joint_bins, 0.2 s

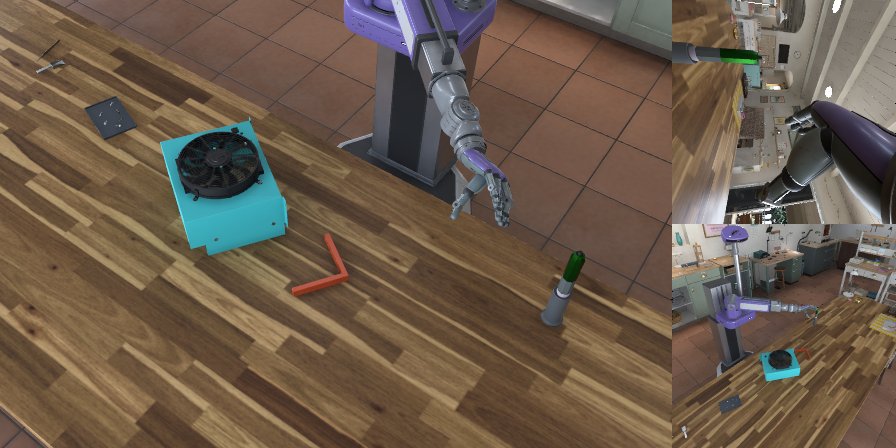R joints -47 83 81 -107 -1 56, 600 553 268, 86 21 -47, 2 90 44, 93, tips 15 -10 122, 21 103 119, 4 105 123, -13 106 120, -28 101 98. Torso joints 650. Base. Camera 1497 850 1344, -51 -37 -77, -59 81 0

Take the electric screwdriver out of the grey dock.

112 126 147 114 106 135 255 128 128 128 128 128 128 128 128 128 128 128 128 128 128 128 128 128 128 128
